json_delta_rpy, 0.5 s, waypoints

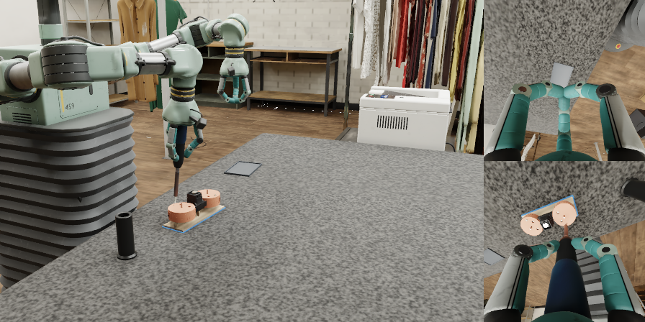R 474 -58 207, -16 10 -98, -84 -53 8, 22, tips 0 -16 146, 19 10 146, -16 10 146. L 451 340 269, -1 0 -100, -67 -74 0, 0, tips 0 7 133, 7 -4 133, -6 -4 133. Base. Camera 1097 -1095 555, -38 88 -30, 92 40 0

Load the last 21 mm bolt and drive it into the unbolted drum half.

{"right": {"position": {"x": -3.7, "y": -1.6, "z": -8.0}, "grip": 0.05, "thumb": {"thumb_x": 0.0, "thumb_y": 23.9, "thumb_z": -14.0}, "index": {"index_x": -33.0, "index_y": -17.1, "index_z": -22.1}, "middle": {"middle_x": 30.0, "middle_y": -16.8, "middle_z": -23.0}}, "left": {"thumb": {"thumb_x": 0.0, "thumb_y": -4.0, "thumb_z": -2.7}, "index": {"index_x": -5.1, "index_y": 3.3, "index_z": -4.0}, "middle": {"middle_x": 5.4, "middle_y": 3.0, "middle_z": -3.8}}}
